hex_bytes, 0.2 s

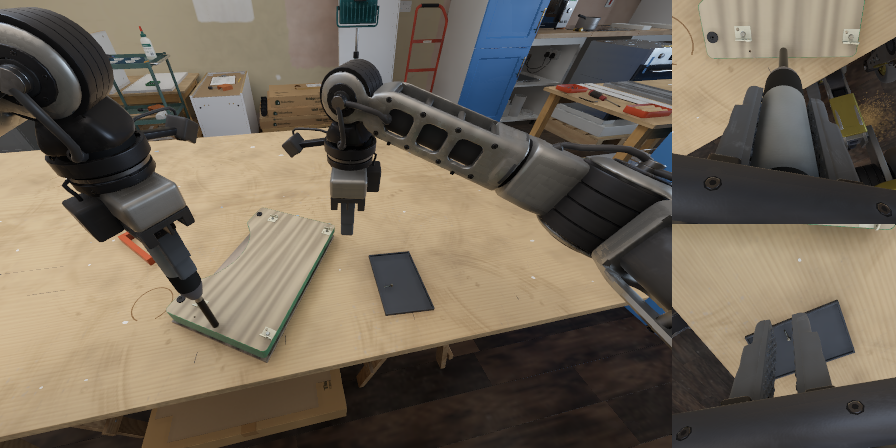R 20 298 332, 0 100 0, 6 0 100, 14. L -199 247 208, 1 100 1, 83 -1 -56, 32. Base. Head 4 42. Camera 456, 0 67 74, 100 0 0

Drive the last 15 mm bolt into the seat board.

8038038048027FF81CDF2800803709800800800FFF800800800800800
